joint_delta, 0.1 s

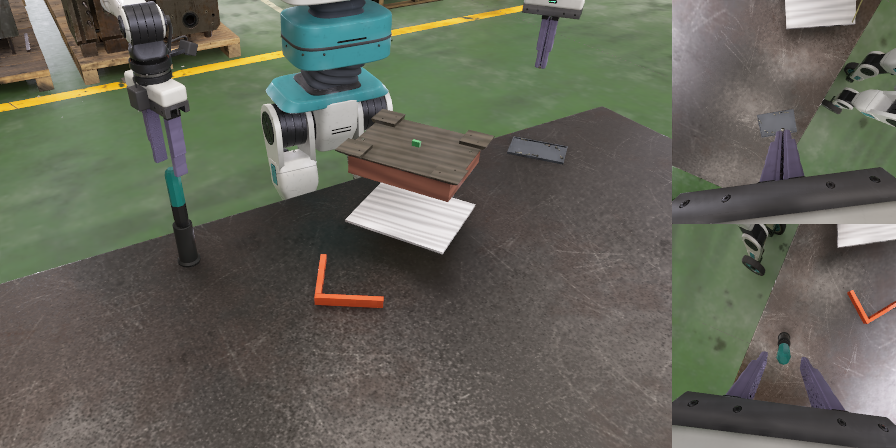R joints 100 72 -98 75 -87 93 -107, 463 -536 240, 0 0 -100, 94 34 0, 60. L joints 70 74 -56 110 -91 105 -15, 400 390 262, -1 1 -100, -76 -65 0, 2. Torso joints 403. Base. Camera 1467 -652 802, -73 33 -59, 42 91 0

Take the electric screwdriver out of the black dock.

R466505494507497456516500 L500500500500500500500498 B500500500
